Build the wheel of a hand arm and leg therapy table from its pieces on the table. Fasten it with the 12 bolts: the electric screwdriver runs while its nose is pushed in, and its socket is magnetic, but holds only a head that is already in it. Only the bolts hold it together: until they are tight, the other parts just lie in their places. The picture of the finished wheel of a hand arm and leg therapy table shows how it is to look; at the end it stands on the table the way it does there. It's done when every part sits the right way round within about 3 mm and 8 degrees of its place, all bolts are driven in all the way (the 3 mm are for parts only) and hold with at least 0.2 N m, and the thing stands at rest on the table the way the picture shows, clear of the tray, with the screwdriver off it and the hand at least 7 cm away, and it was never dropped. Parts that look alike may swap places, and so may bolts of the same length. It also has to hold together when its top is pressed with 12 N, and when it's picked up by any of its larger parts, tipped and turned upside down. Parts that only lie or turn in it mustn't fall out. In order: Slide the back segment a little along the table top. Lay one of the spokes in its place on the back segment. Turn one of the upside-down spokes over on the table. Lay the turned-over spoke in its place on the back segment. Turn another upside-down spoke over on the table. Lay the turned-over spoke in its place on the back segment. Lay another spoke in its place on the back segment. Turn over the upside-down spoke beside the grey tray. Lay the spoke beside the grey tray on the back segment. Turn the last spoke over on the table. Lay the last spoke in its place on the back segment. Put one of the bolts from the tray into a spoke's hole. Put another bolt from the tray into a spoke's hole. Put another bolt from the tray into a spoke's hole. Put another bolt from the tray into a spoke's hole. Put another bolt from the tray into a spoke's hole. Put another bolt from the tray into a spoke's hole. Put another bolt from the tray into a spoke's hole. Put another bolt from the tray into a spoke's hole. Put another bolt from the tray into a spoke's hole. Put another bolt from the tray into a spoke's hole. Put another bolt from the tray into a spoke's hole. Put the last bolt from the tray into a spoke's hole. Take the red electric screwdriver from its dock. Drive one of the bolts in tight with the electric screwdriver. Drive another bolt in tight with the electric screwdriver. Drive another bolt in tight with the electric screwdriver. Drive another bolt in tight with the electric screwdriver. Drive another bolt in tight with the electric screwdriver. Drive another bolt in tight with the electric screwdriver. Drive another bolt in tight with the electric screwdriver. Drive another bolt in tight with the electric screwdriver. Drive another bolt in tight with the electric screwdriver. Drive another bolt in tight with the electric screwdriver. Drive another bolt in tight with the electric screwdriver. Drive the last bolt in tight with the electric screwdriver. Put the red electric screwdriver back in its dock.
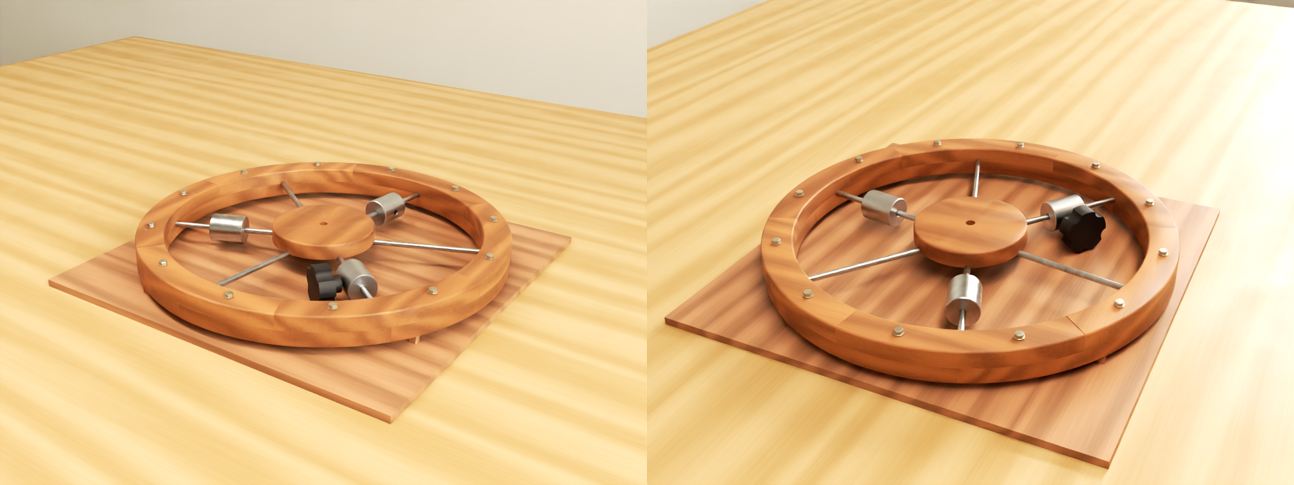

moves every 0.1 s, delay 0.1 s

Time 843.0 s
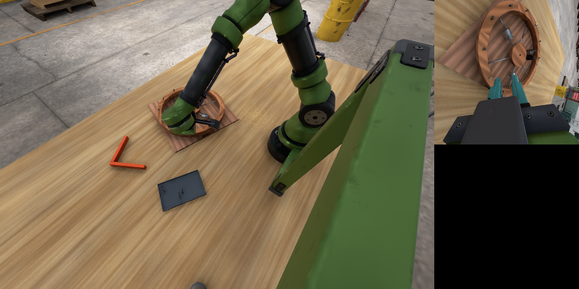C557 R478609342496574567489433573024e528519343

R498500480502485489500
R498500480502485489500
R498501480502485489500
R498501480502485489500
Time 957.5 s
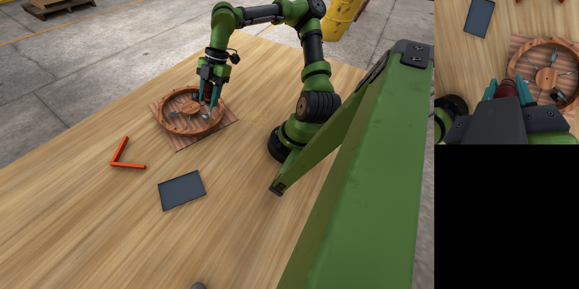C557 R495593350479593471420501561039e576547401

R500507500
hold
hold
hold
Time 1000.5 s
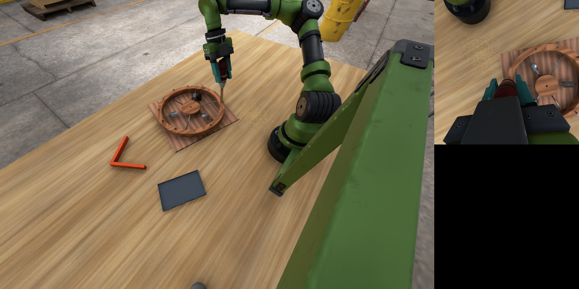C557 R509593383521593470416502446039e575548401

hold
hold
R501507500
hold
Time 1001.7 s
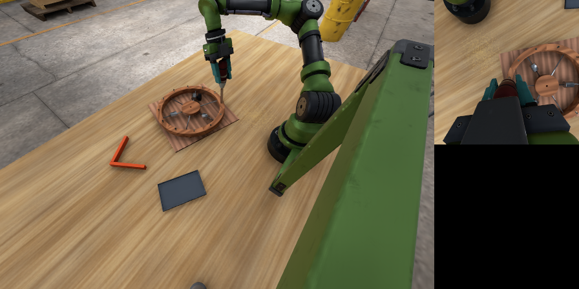C557 R510594383521593470416502446039e575548401

hold
R500507500
hold
R500508500
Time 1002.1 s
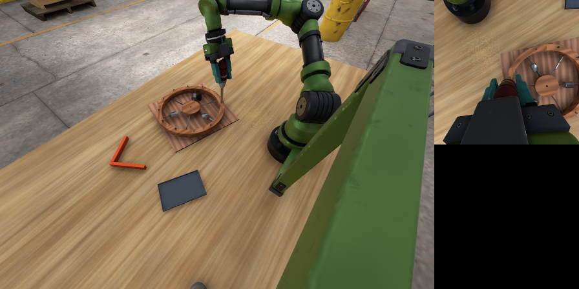C557 R510594383521593470416502446039e575548401

hold
hold
R500507500
hold
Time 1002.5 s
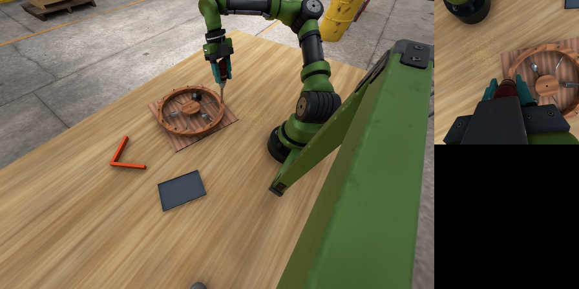C557 R509594383521593470416502446039e575548401

hold
hold
hold
hold
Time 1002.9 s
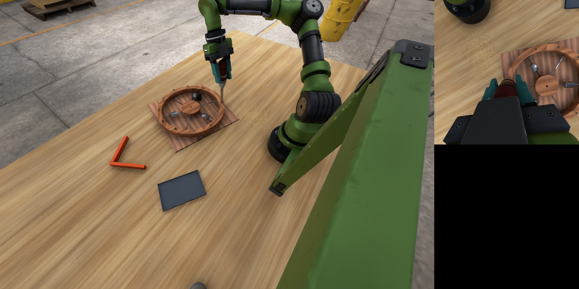C557 R509594383521593470416502446039e575548401

R501508500
hold
hold
hold
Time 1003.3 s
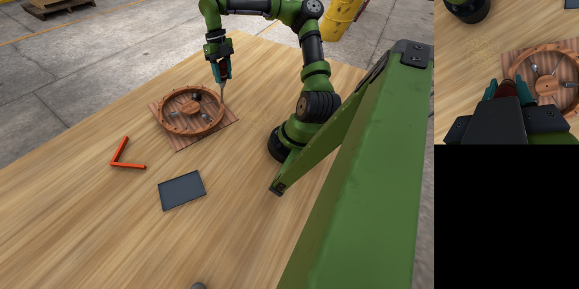C557 R510594383521593470416501446039e575548401

hold
Re472380406
hold
R500507507
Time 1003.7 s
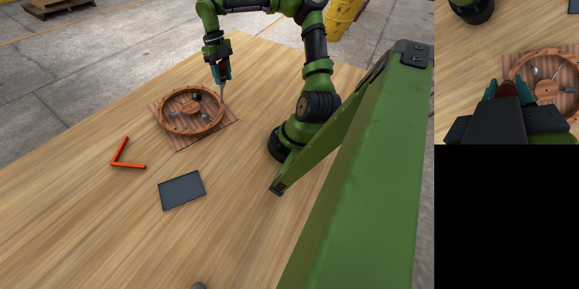C557 R510594381527592471420504440039e571530390

hold
hold
hold
hold
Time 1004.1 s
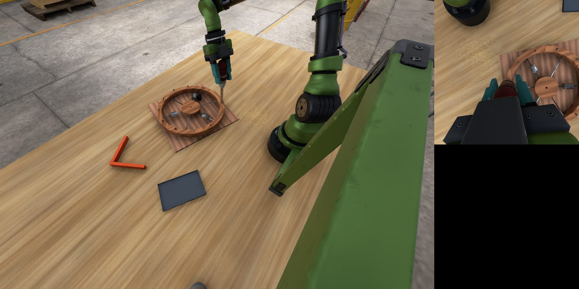C557 R509594383521592468416500446039e568518378

hold
hold
hold
hold
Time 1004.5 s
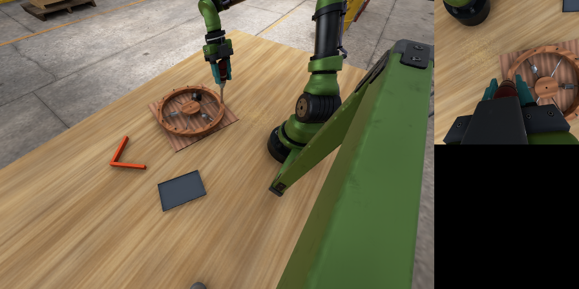C557 R509594383521592468416500446039e568518378

hold
hold
hold
hold
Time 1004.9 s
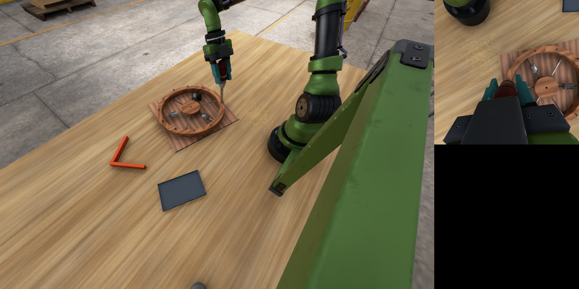C557 R509594383521592468416500446039e568518378

hold
hold
hold
hold
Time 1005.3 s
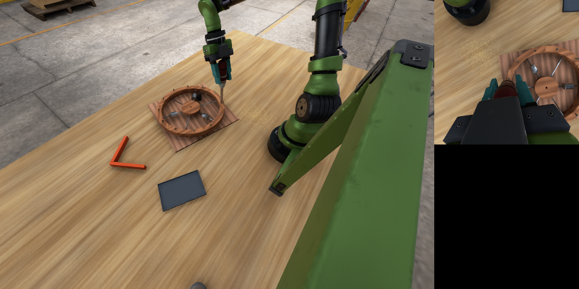C557 R509594383521592468416500446039e568518378

hold
hold
hold
hold
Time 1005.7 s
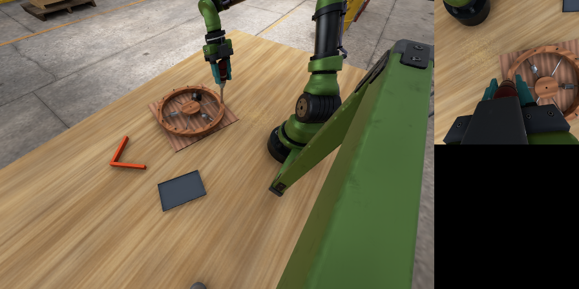C557 R509594383521592468416500446039e568518378

hold
hold
hold
hold
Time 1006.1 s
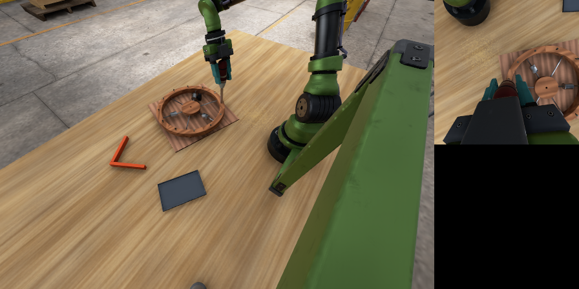C557 R509594383521592468416500446039e568518378

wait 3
R501505503
R501500503e504500501
R501493504e507502503
R501487504e508503504
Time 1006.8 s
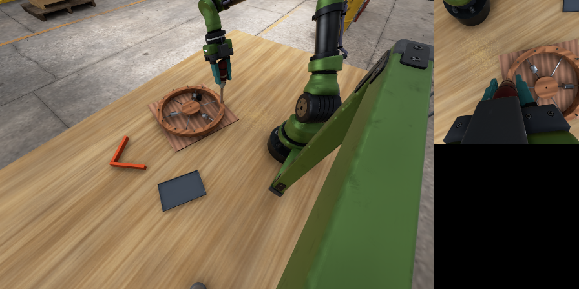C557 R510593382521592468416500446039e569519379

R500484504502502500500e507503504
R496486506501508500500
R493490510500515500500
R492493512500518500500
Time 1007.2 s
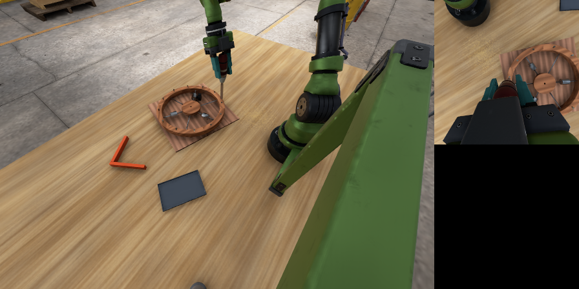C557 R509588385518593469412501453039e571520380

R492496513500519500500
R492497512500519500500
R493497512500518500500
R492497512500518500500e503504505
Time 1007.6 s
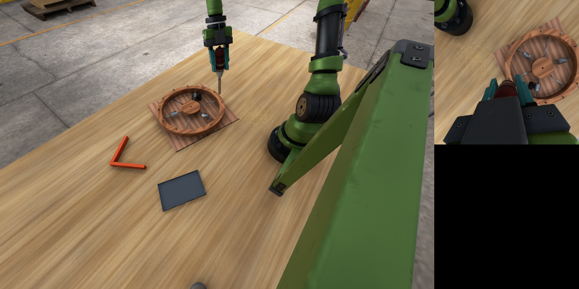C557 R505586390509593465402501480039e571521381

R492497512500519500500
R492498513500519500500
R492498514500518501500
R493500513500515501500
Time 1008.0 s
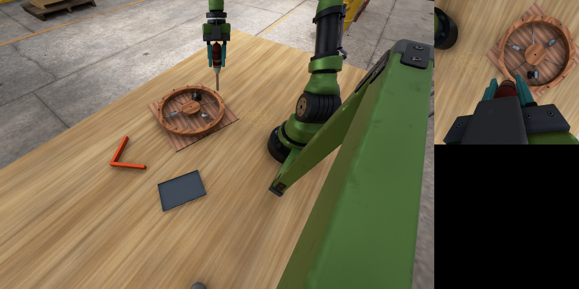C557 R501586397497593464401501511039e572522383

R494501510500511500500
R496501506
hold
R500499500500500500500
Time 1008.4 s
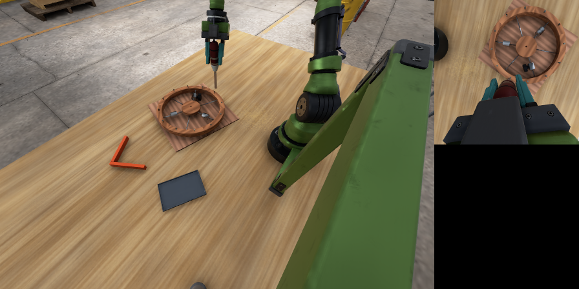C557 R500586399493593464402501521039e571523384

hold
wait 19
R500501500
R500505501499501502500
R499509502498501503500
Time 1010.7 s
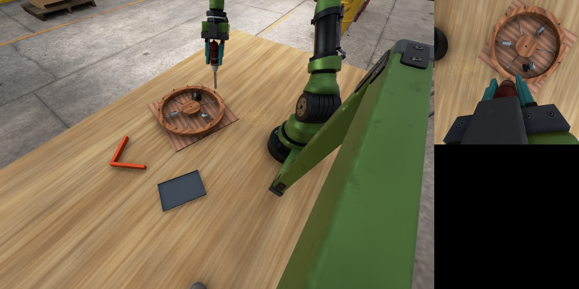C557 R500588400491593463402500522039e572523384

R499511501499501502500
R500512500
R500509500
R500507501
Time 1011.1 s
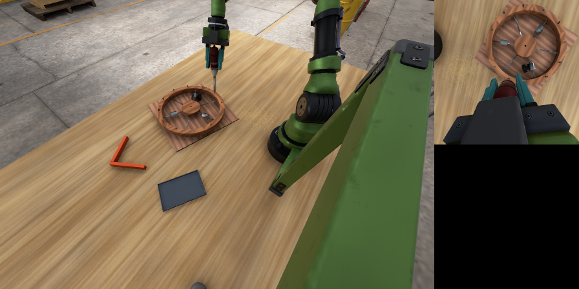C557 R499591400490592462403499522039e573525386

R501509501
R501508501
R501506500
R501506500
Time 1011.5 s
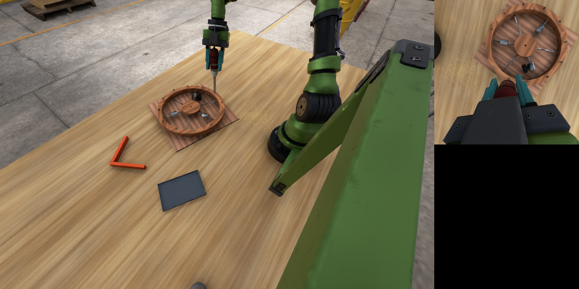C557 R499593400490592462403499522039e573525386

R501507500
hold
R501508500
hold
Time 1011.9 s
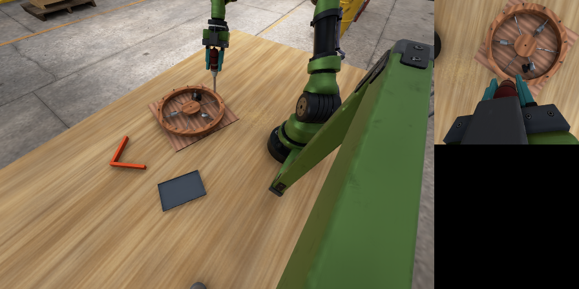C557 R499593400490592462403499522039e573525386

hold
hold
hold
hold
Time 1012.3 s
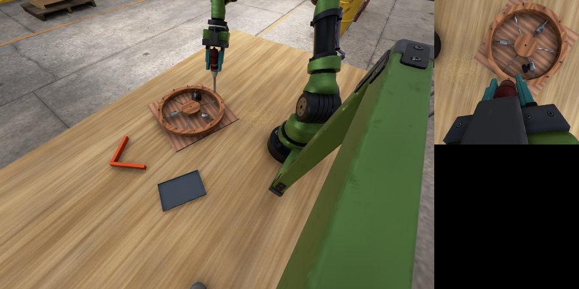C557 R499593400490592463403499522039e573525386

R501508500
hold
hold
hold
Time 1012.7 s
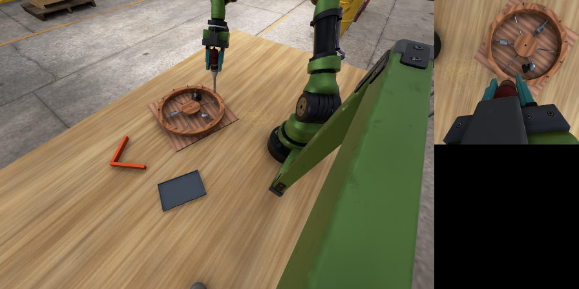C557 R499593400490592463403499522039e573525386

hold
R501508499
hold
hold
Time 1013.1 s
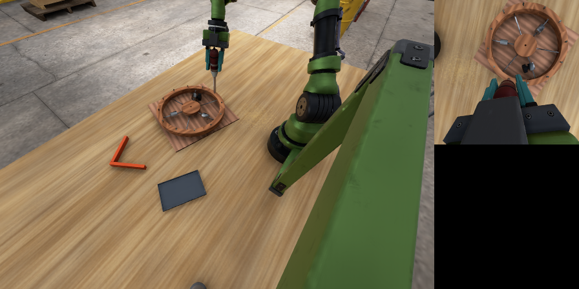C557 R499593400490592463403499522039e573525386

hold
hold
R501508500
hold
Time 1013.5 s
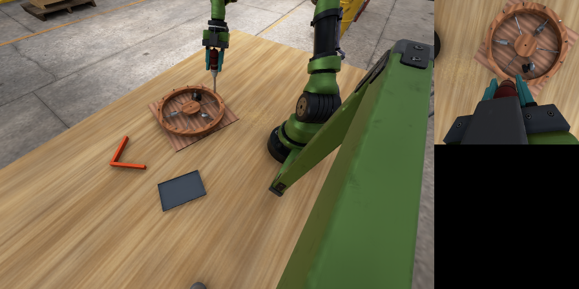C557 R499593400490592463403499522039e573525386

hold
hold
hold
hold
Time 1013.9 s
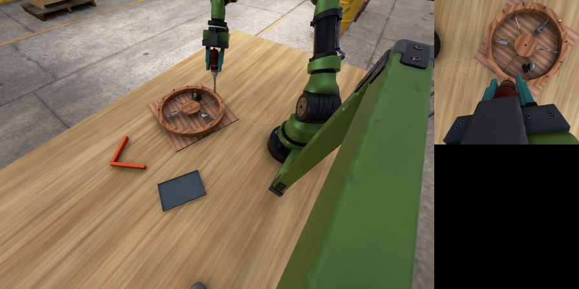C557 R499593400490592463403499522039e573525386

hold
R501508500
hold
hold
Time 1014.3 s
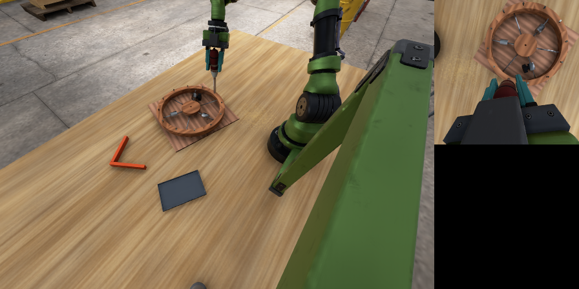C557 R499593400490592463403499522039e573525386

hold
hold
R501508500
hold
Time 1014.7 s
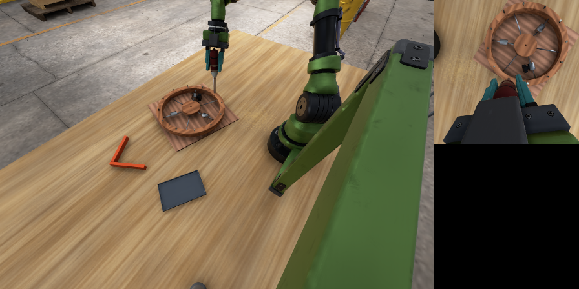C557 R499593400490592463403499522039e573525386

hold
hold
hold
hold
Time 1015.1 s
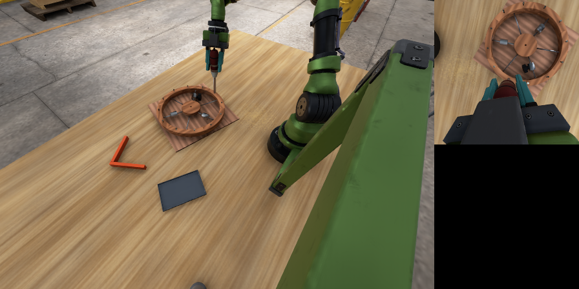C557 R499594400490592463403499522039e573525386

R501508500
hold
hold
hold
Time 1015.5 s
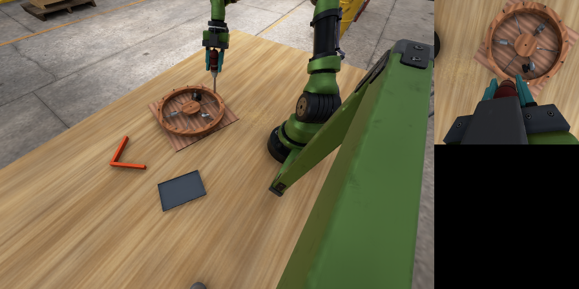C557 R499594400490592463403499522039e573525386

hold
hold
R501508500
hold
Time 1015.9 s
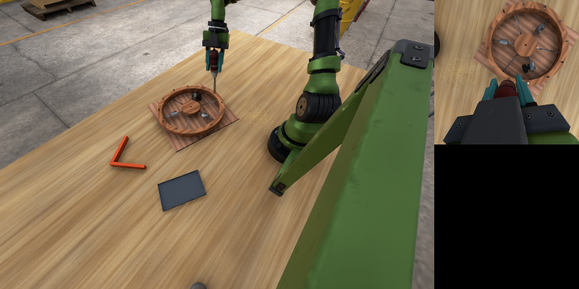C557 R499594400490592463403499522039e573525386

hold
hold
hold
R501508500
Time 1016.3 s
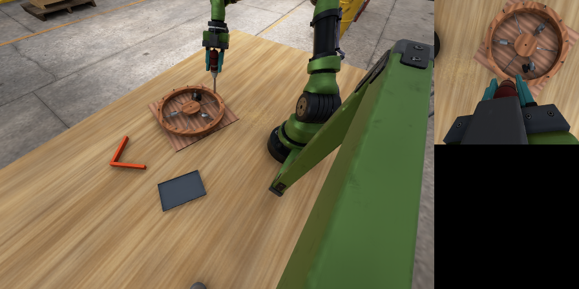C557 R499594400490592463403499522039e573526386

hold
hold
hold
R501508500
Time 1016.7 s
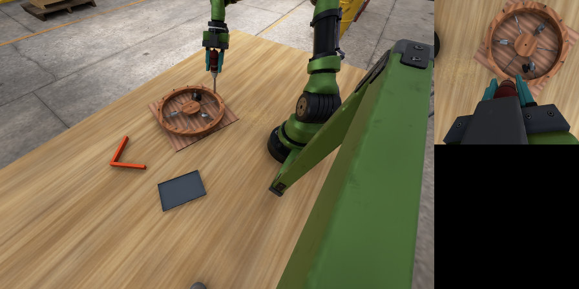C557 R499594400490592463403499522039e573526386

hold
hold
R501508500
hold
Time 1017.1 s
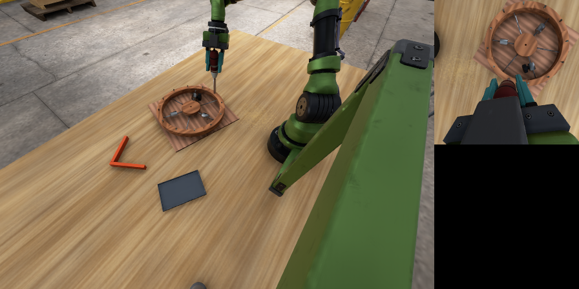C557 R499594400490592463403499522039e573526386

hold
R501508500
hold
hold
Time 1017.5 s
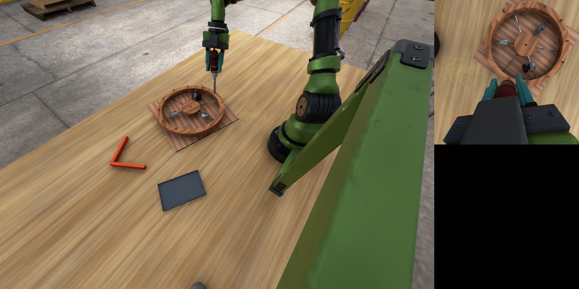C557 R499594400491592463402499521039e573526386

R501509500
hold
R502508499
hold
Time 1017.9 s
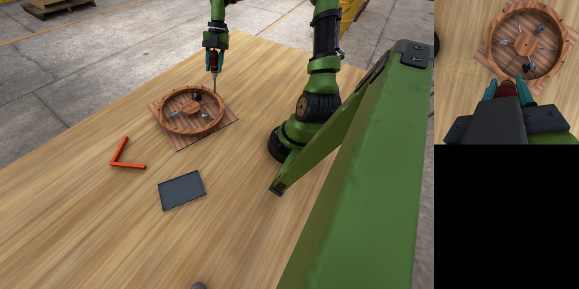C557 R499594400490592463403498522039e573526386

R501508500
R501508500
hold
hold
